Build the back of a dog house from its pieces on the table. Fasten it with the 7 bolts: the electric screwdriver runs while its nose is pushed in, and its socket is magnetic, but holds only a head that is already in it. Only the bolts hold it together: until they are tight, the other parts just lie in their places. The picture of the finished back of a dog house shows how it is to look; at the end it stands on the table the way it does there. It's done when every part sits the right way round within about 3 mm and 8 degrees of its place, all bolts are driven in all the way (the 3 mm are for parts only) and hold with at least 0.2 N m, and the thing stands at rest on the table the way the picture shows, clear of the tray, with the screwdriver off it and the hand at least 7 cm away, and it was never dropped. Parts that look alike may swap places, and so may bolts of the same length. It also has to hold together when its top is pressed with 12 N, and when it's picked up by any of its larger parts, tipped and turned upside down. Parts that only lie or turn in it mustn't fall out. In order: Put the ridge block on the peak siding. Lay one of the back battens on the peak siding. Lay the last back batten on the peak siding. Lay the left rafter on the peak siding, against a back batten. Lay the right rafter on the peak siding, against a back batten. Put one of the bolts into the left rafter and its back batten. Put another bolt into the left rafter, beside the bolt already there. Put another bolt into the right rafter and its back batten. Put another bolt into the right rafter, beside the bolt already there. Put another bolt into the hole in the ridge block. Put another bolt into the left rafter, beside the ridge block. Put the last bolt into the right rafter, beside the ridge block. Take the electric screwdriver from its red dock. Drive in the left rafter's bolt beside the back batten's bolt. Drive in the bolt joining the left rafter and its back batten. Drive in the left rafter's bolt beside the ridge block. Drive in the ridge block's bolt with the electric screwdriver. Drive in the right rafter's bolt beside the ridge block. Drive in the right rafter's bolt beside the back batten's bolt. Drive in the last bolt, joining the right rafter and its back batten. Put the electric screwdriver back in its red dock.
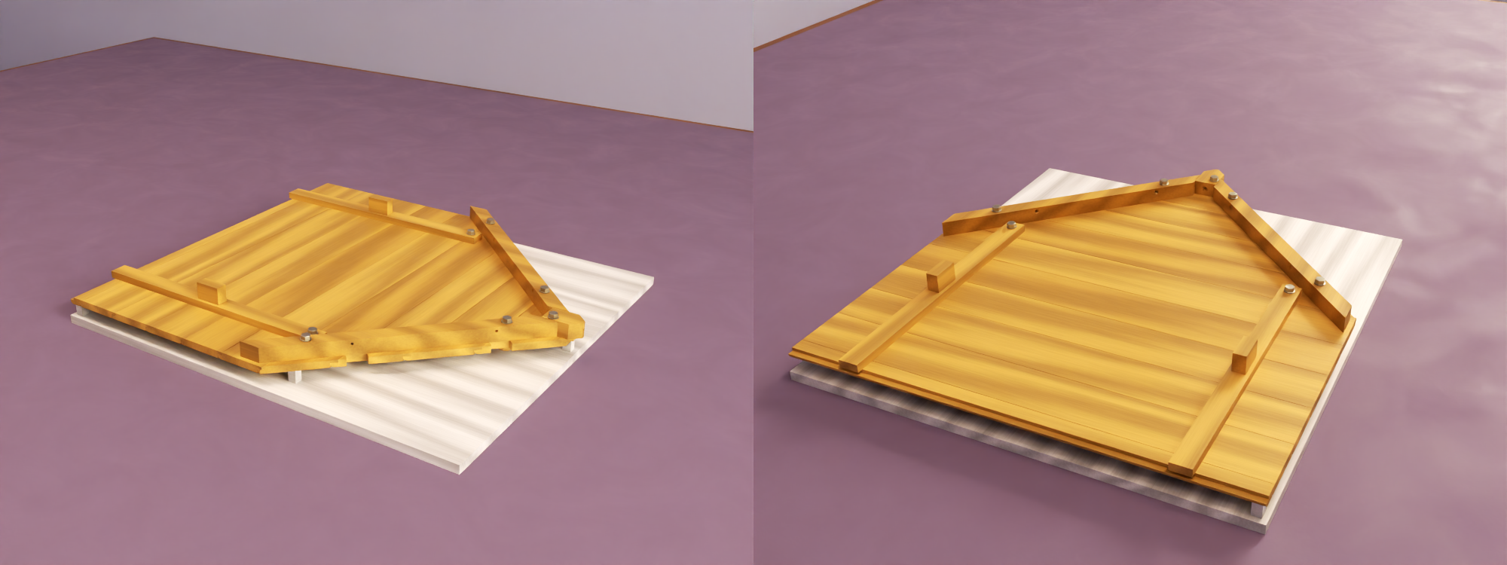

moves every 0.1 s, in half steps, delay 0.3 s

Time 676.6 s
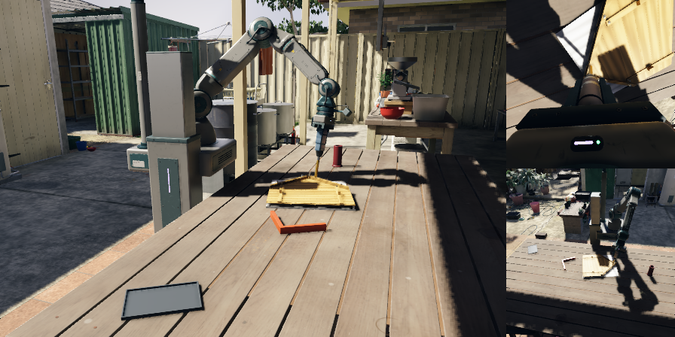C515 R560576618481598489449481416032e509470663

R506502506494500506500
R502496502
R500490500
R500486500
R500488502
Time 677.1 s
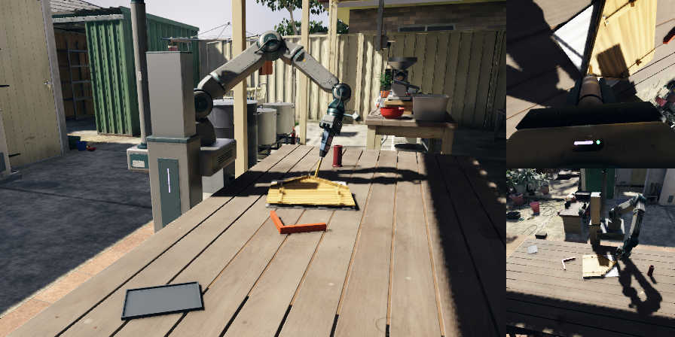C515 R564577622466591476454462420032e517481671

hold
hold
hold
hold
hold
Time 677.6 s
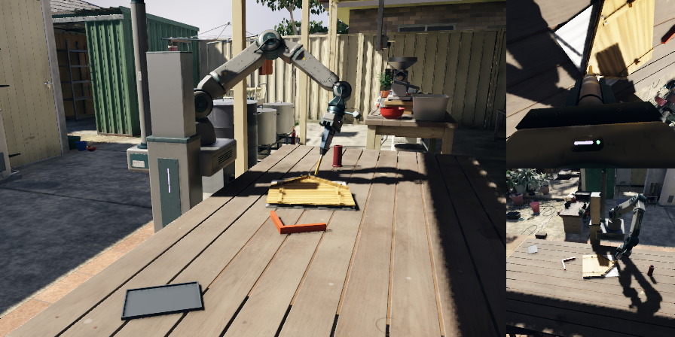C515 R564575622466591476454462420032e516480671

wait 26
R498490498502502498500
R494482496504506494500
R488474495507512487500
R479470493513518481500
R471476490516524473500
R465484487520530466500
R465492489520530466500
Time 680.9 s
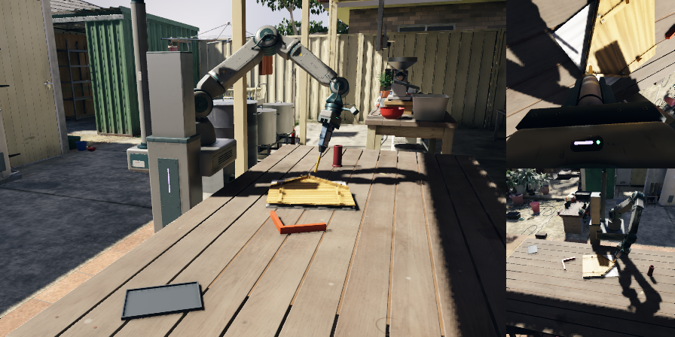C515 R562572621471594482447468422032e513476669

R467498492516526471500
R474502498511518481500
R482504501507510489500
R492504503504504496500
hold
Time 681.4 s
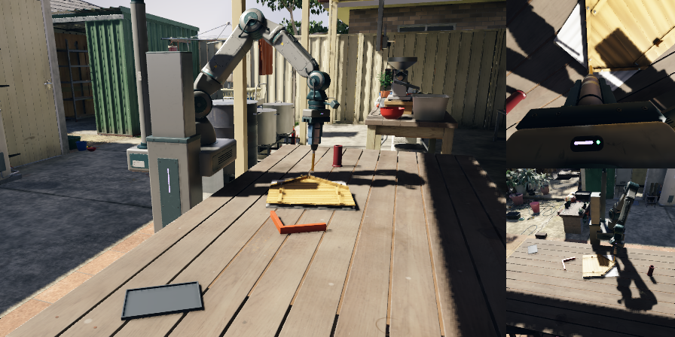C515 R552570619496600502424498435032e500461660

hold
hold
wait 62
R496502500
R492506505
R490508507
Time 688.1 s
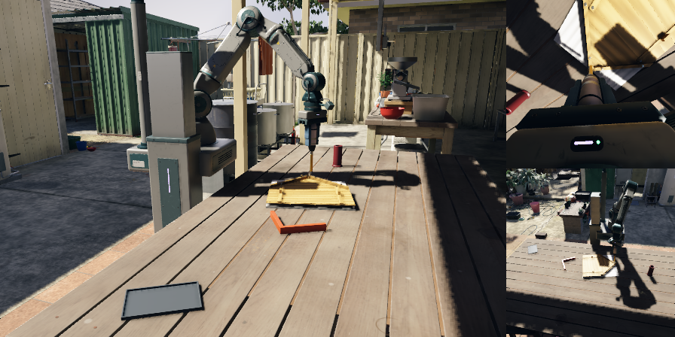C515 R551571619499600504422502437032e497459658

R494508504
R496506502
R498504500
hold
R500500500
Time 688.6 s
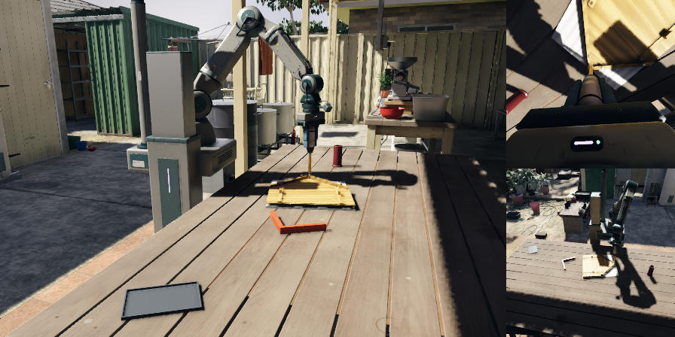C515 R549573620499600504422502437032e497459658

R500500500
R500502500
hold
hold
hold
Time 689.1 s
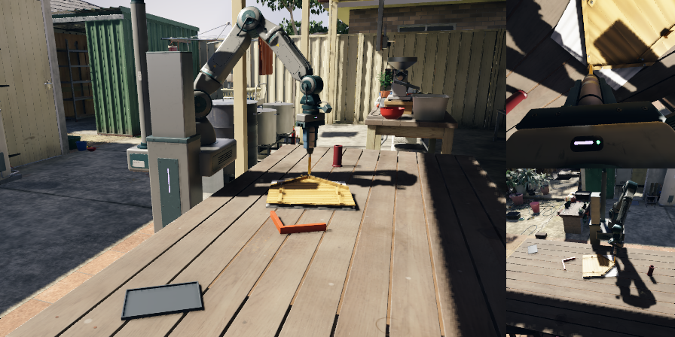C515 R549574620499600504422502437032e498459658

hold
hold
hold
hold
hold
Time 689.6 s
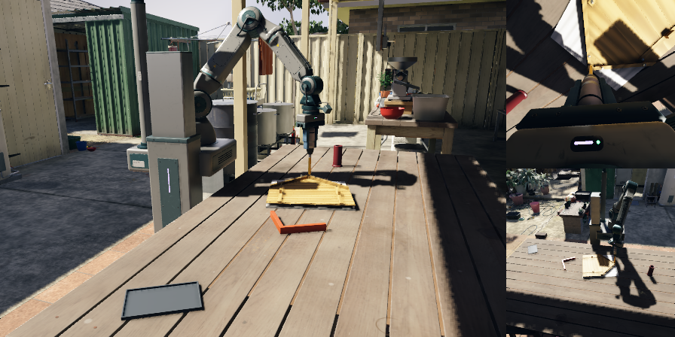C515 R549574620499600504422502437032e498459658

hold
hold
R500502500
R500506502
R500510502
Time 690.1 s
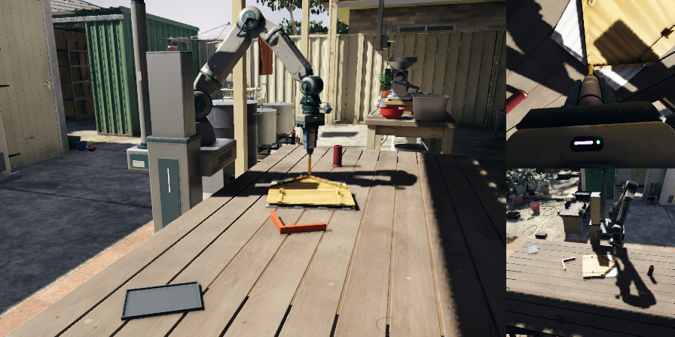C515 R549574620499600504422502437032e498459658

hold
hold
hold
hold
R500508500
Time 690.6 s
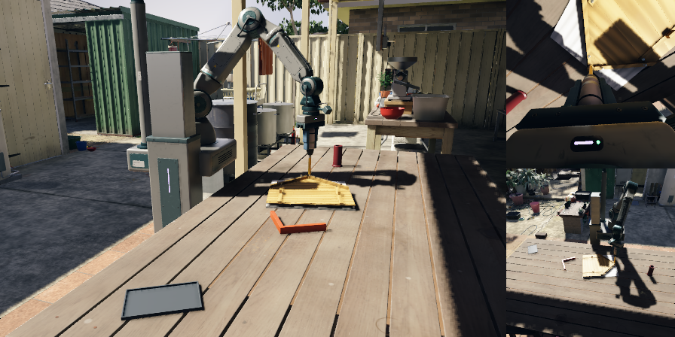C515 R549575620499600504422502437032e499460658

hold
hold
hold
hold
hold
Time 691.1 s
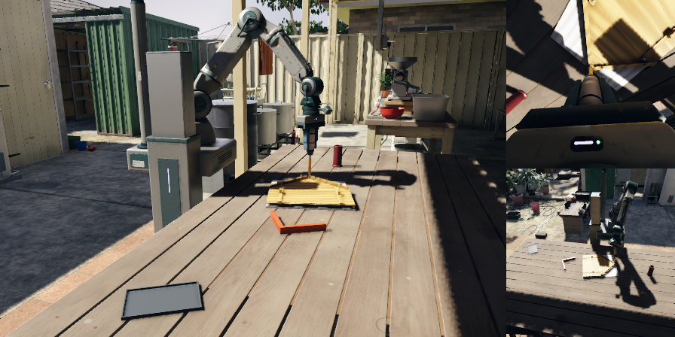C515 R549575620499600504422502437032e499460658

R498508500
hold
hold
hold
hold
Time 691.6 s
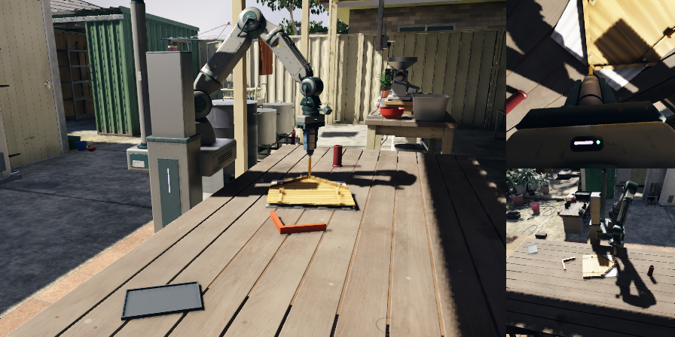C515 R549576620500600504422502437032e499460658

hold
R500508500
hold
hold
hold
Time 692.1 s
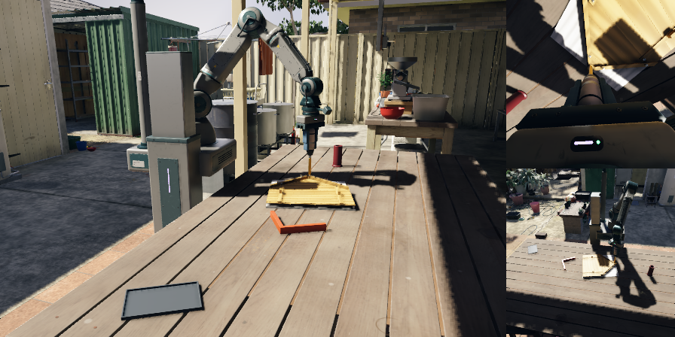C515 R549576620500600504422502437032e499460658

hold
hold
hold
hold
hold
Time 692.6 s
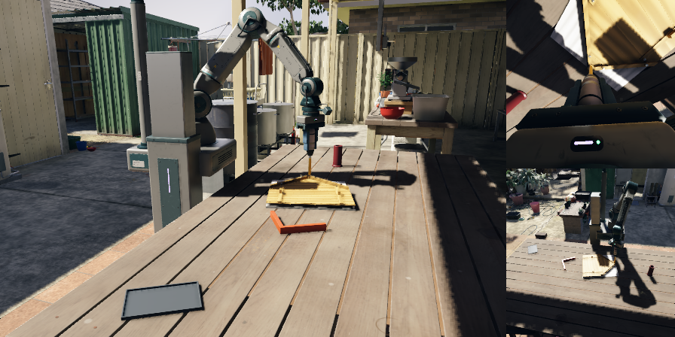C515 R549576620499600504422502437032e499460658

hold
hold
hold
hold
hold
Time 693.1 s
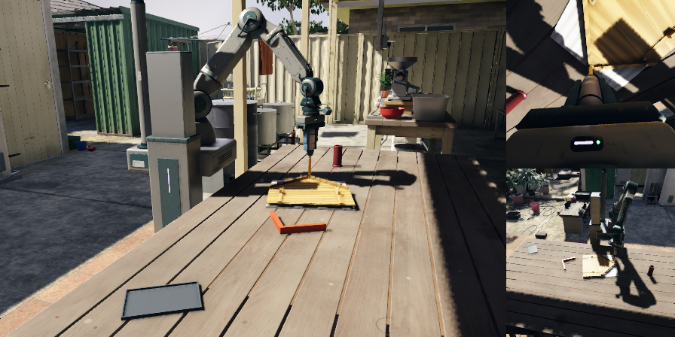C515 R549576620499600504422502437032e499460658

hold
hold
hold
hold
hold
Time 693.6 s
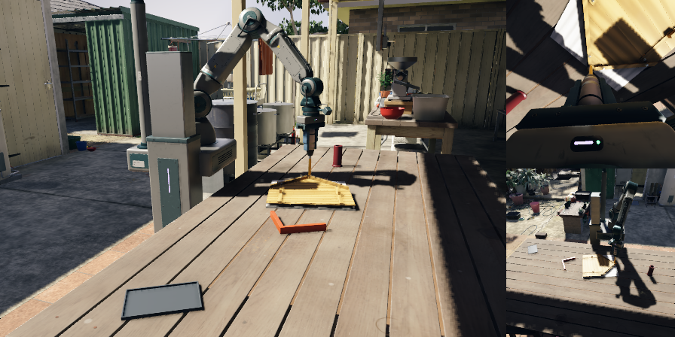C515 R549576620499600504422502437032e499460658

hold
hold
hold
hold
hold
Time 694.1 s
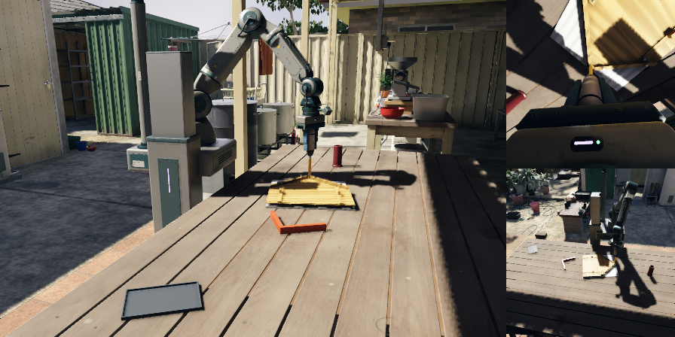C515 R549576620499600504422502437032e499460658

hold
hold
hold
hold
hold
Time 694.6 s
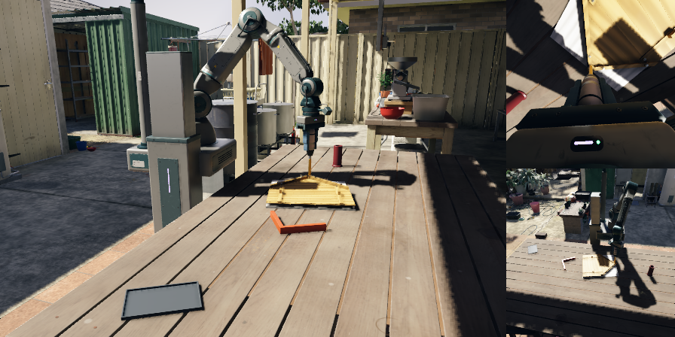C515 R549576620499600504422502437032e499460658

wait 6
R498506500
R498508500
hold
R500508500
hold
hold
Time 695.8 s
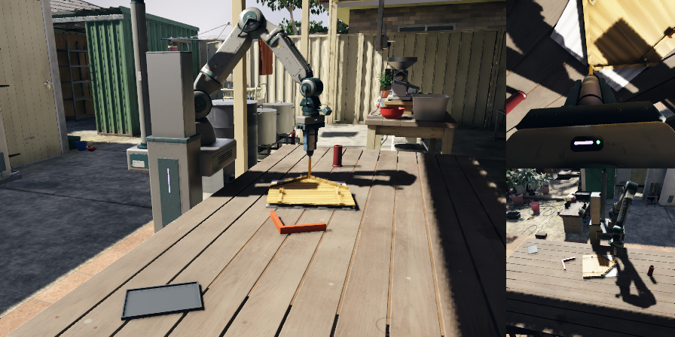C515 R549576620500600504422502437032e499460658

R500508500
hold
hold
R498508500
hold
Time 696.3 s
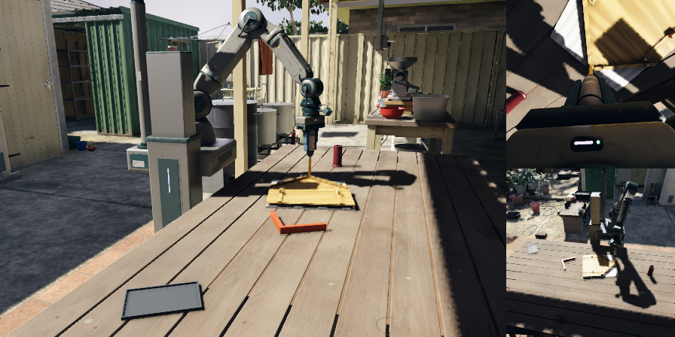C515 R549577620499600504422502437032e499460658

R500508500
R500508500
hold
R498510500
hold
